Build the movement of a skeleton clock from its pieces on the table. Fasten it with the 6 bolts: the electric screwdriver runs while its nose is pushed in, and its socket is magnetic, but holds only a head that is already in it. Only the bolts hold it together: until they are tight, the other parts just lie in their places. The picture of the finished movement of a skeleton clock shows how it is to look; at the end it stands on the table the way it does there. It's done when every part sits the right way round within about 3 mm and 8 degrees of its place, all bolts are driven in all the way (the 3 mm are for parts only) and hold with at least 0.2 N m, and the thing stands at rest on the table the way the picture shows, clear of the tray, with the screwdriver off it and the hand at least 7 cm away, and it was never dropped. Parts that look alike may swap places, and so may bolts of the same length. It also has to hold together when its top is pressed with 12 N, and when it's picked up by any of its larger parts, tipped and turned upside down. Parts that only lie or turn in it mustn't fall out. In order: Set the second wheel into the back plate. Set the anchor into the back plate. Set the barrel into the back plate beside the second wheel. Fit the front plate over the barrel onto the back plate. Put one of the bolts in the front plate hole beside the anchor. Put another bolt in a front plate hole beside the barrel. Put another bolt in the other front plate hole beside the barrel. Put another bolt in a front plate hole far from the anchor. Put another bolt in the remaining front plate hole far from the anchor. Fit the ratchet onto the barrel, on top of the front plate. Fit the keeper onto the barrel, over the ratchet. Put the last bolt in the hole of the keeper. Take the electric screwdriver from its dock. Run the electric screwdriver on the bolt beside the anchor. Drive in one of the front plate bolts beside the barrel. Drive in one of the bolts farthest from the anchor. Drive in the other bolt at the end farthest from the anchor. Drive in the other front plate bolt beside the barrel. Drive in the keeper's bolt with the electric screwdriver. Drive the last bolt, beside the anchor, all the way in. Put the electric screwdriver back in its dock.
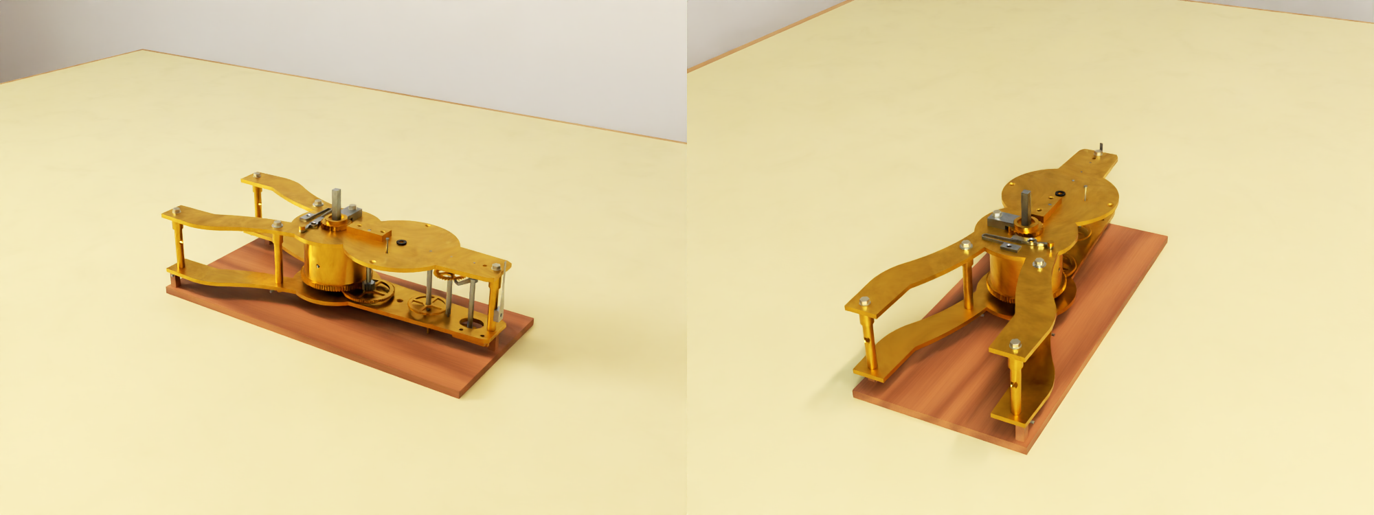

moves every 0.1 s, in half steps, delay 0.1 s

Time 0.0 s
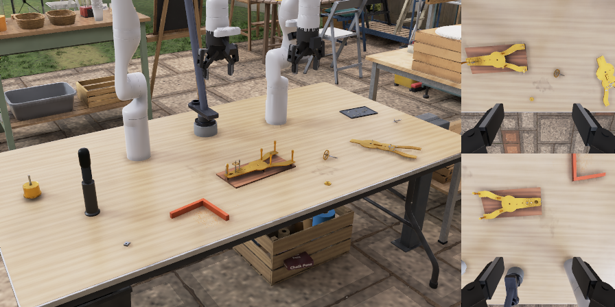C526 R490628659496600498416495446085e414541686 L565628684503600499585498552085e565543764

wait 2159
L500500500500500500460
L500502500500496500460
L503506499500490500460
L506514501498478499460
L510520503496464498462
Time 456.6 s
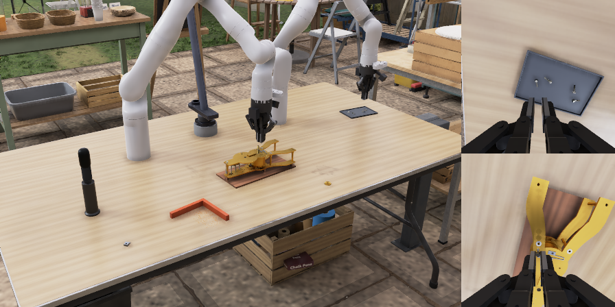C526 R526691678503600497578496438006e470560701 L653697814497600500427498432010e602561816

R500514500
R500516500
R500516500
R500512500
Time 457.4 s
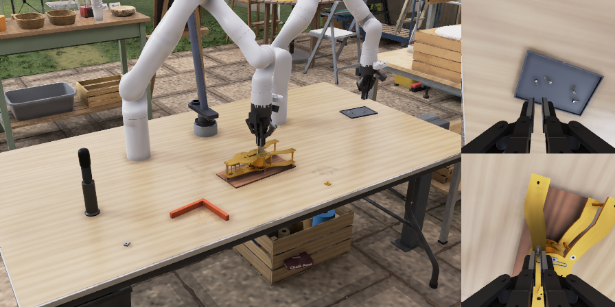C526 R526695678503600497578496438006e472562701 L653697814497600500427498432010e602561816

R501504503
R499504502
hold
R500502500
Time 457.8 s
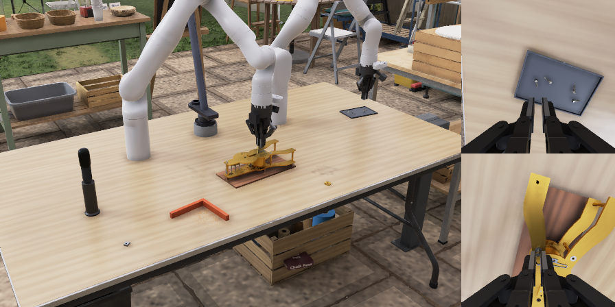C526 R526696678502600496578496438006e472562701 L653697814497600500427498432010e602561816

hold
hold
hold
hold
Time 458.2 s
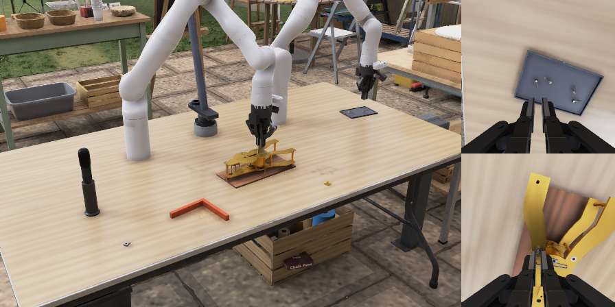C526 R526696678502600497578496438006e472562701 L653697814497600500427498432010e602561816

hold
hold
hold
R500502500
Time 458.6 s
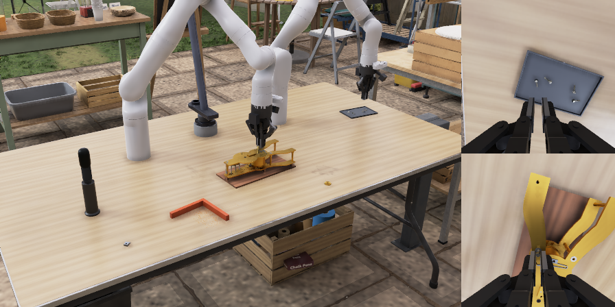C526 R526696678502600497578496438006e472562701 L653697814497600500427498432010e602561816

R500504500
R500506500
hold
hold
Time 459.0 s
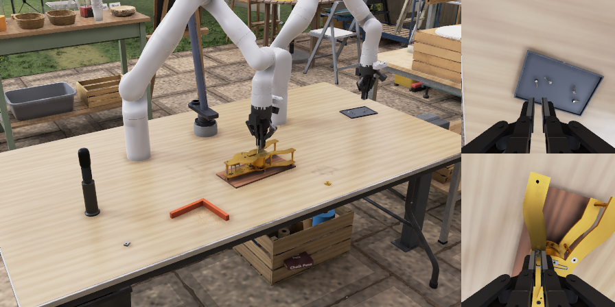C526 R526697678503600497578496438006e473563700 L653697814497600500427498432010e602561816

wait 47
R500500500500500500514
R500500500500500500505
hold
hold
hold
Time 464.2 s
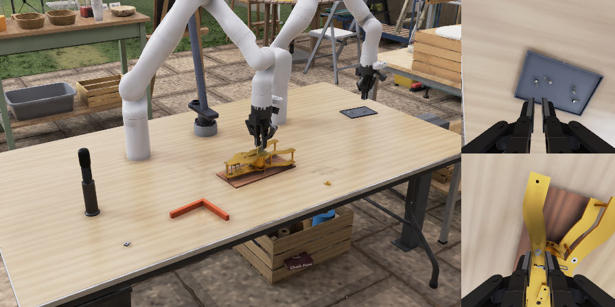C526 R526697678503600497578496438010e473563700 L653697814497600500427498432010e602561816

R500496500 L500504500500498500500
R500490500 L501512503500496500500
R500480500 L499524502500494500500
R500470500 L500534500500490500500
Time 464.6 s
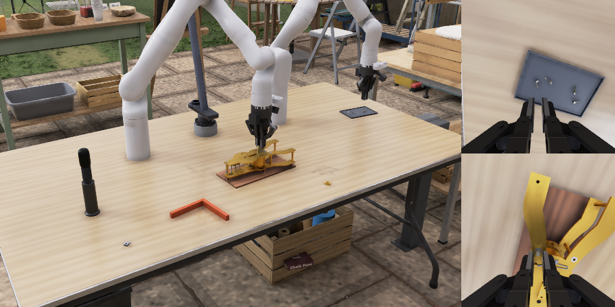C526 R526696678503600497578496438011e472562700 L653698814497600500428498431010e603561816

R501466498 L500540500500488500500
R500464496 L499540502500490500500
R500472496 L500534500500494500500
R503480499 L500526500500496500500
